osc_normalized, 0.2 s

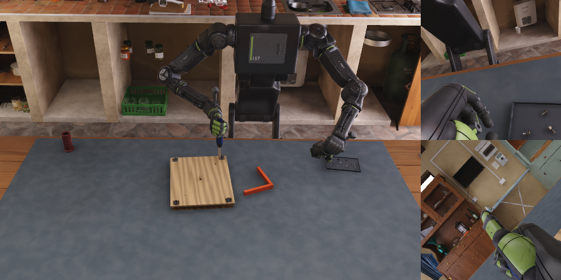R 429 -162 226, 64 77 -1, 76 -64 11, 0, tips 65 95 80, 22 45 71, 5 44 73, -11 41 73, -29 45 71. L 393 259 43, -18 26 -95, 92 40 -6, 0, tips 17 -36 106, 18 -58 108, 6 -43 74, -9 -40 66, -21 -39 59. Base. Camera 1916 -252 1201, -82 0 -57, 0 100 1

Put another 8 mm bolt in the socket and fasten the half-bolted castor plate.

[0.000, 0.000, 0.000, 0.000, 0.000, 0.000, 1.00, 0.000, 0.000, 0.000, 0.000, 0.000, 0.000, 0.000, 0.000, 0.000, 0.000, 0.000, 0.000, 0.000, 0.000, 0.000, -0.032, 0.104, -0.060, -0.066, -0.042, -0.274, 1.00, 0.000, 0.000, 0.000, 0.000, 0.000, 0.000, 0.000, 0.000, 0.000, 0.000, 0.000, 0.000, 0.000, 0.000, 0.000, 0.000, 0.000, 0.000]
